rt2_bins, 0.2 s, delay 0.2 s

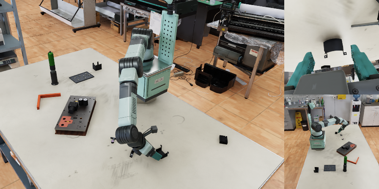R 337 438 53, -64 10 -76, -15 -99 0, 74. Camera 1001 1020 933, -59 -60 -54, -74 68 5

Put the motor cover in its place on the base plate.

0 125 128 126 128 129 128 71
